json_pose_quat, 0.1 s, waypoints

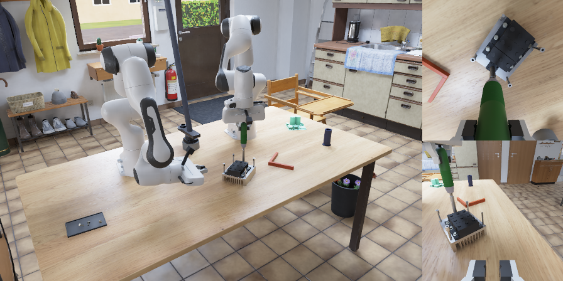R 501 -230 159, 18 97 -14, 98 -18 0, 13. L 409 62 242, 3 -1 -100, -42 -91 0, 30. Camera 1548 -870 845, -76 50 -41, 56 83 -3
{"right": {"position": [0.501, -0.230, 0.159], "rotation": [0.421, -0.580, -0.482, -0.504], "gripper": 0.013}, "left": {"position": [0.409, 0.062, 0.242], "rotation": [0.004, 0.977, -0.214, 0.017], "gripper": 0.030}}

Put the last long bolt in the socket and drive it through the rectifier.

{"right": {"position": [0.501, -0.230, 0.158], "rotation": [0.421, -0.579, -0.482, -0.504]}, "left": {"position": [0.409, 0.063, 0.236], "rotation": [0.004, 0.977, -0.214, 0.011], "gripper": 0.000}}
